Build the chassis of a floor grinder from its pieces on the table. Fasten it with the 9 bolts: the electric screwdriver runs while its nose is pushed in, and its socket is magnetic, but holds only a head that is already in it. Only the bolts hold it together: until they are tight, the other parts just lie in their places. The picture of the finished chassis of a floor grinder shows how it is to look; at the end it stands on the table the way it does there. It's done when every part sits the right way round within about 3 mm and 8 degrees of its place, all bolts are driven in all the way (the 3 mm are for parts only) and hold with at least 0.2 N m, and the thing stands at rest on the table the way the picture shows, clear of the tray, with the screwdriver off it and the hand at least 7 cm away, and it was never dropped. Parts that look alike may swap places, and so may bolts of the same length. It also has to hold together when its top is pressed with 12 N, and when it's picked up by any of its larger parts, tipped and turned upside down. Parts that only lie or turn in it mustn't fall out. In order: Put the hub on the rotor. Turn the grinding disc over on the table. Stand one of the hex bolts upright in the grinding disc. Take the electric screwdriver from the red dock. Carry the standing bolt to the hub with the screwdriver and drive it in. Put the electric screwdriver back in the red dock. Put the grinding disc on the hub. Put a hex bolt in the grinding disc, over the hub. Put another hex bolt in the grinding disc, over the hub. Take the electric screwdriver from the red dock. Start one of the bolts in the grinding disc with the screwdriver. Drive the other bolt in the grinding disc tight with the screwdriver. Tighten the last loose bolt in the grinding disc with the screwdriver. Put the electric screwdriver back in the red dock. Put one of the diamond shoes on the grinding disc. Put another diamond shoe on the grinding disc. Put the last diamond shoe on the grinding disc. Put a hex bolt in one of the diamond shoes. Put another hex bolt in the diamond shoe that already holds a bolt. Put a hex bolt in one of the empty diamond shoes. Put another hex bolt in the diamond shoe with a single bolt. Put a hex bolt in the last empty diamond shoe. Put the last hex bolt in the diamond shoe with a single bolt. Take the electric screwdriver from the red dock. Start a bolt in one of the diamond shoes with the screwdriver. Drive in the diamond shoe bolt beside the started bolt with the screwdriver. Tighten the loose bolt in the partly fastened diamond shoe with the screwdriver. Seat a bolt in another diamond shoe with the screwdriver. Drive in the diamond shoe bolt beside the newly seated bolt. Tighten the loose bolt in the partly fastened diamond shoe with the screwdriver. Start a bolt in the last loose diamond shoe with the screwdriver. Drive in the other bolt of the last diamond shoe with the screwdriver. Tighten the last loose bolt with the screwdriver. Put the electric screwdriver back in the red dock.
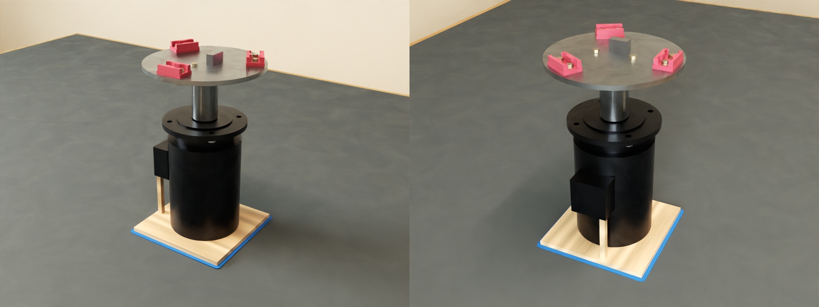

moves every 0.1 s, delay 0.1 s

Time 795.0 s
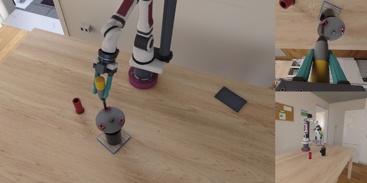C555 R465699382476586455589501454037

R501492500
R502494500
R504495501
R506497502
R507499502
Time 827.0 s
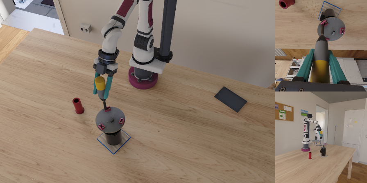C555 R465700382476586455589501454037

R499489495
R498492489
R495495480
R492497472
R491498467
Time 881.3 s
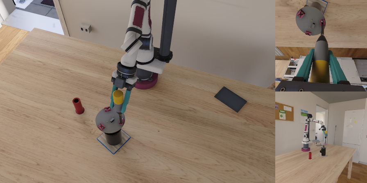C555 R483698366476586455589501454037

R500492501
R500494502
R501496505
R501498507
R501499507
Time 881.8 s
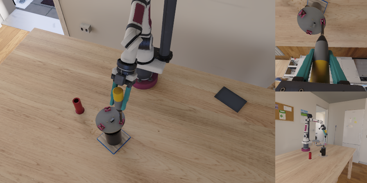C555 R483696367476586455589501454037

R500499505
R500500503
hold
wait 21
R501500501
R502501503
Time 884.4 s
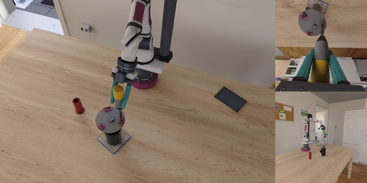C555 R483696369476586455589501454037

R502503503
R501503502
R501502501
R500501501
R500501500
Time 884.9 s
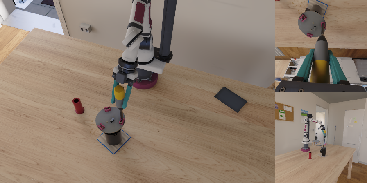C555 R484698370476586455589501454037

hold
R501500500
hold
R500501499
hold
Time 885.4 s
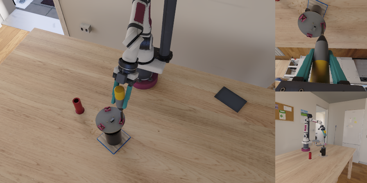C555 R484698370476586455589501454037

R500502500
R500503500
R500503500
R500503500
R500503500
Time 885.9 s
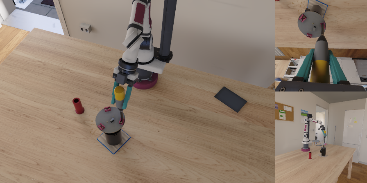C555 R484699370476586455589501454037

hold
hold
hold
hold
hold
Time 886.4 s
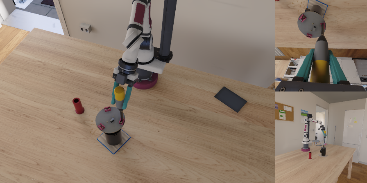C555 R484699370476586455589501454037

R500501500
hold
hold
hold
hold
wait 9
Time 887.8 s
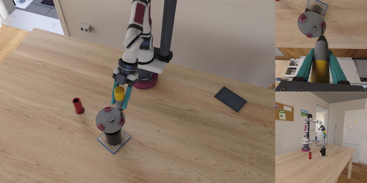C555 R484699370476586455589501454037

hold
hold
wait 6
R500502500
hold
R500502500
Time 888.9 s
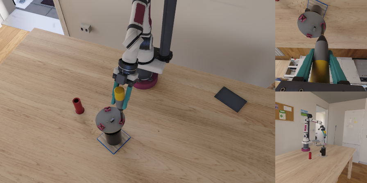C555 R484699370476586455589501454037

R500503500
hold
hold
hold
R500503500
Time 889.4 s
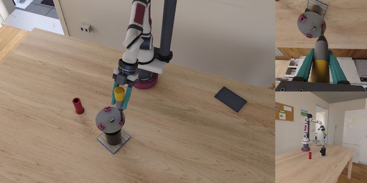C555 R484700370476586455589501454037

hold
hold
hold
R500503499
hold
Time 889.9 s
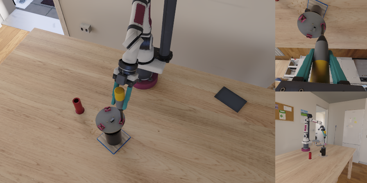C555 R484700370476586455589501454037

hold
hold
R500503500
hold
hold
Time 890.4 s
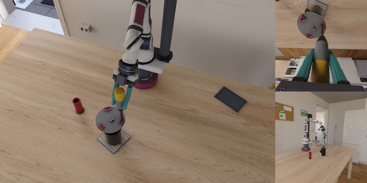C555 R484700370476586455589501454037

hold
hold
R500503500
hold
hold
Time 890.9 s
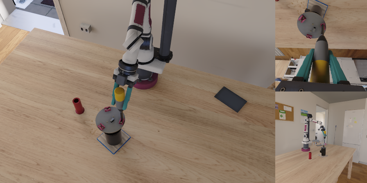C555 R484701370476586455589501454037

hold
hold
R500503500
hold
hold
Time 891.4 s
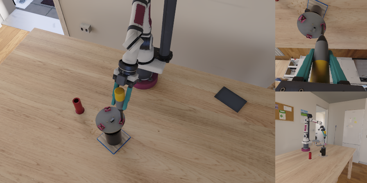C555 R484701370476586455589501454037

hold
R500503499
hold
hold
hold
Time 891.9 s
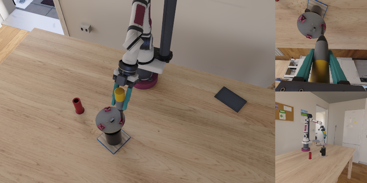C555 R484701370476586455589501454037

R500503500
hold
hold
hold
hold
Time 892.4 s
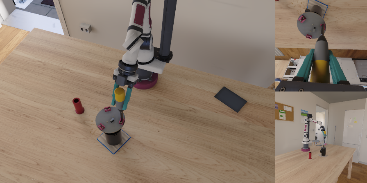C555 R484701370476586455589501455037

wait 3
R500503500
hold
hold
R500500499
R500498499
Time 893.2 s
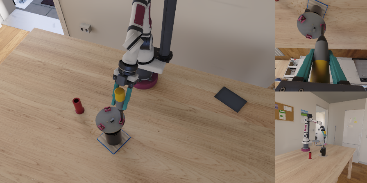C555 R484701370476586455589501454037

R500501500
R500503500
hold
hold
R500503500
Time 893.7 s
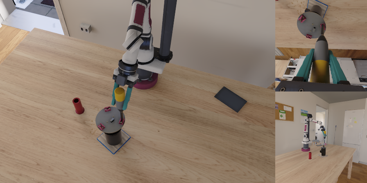C555 R484701370476586455589501455037

hold
hold
hold
hold
hold
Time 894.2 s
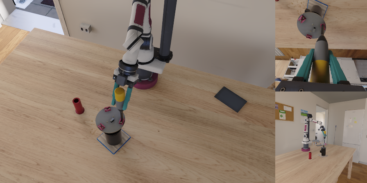C555 R484701370476586455589501454037

hold
hold
hold
hold
hold
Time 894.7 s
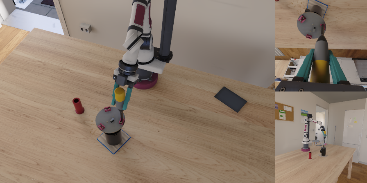C555 R484701370476586455589501454037

hold
hold
hold
hold
hold
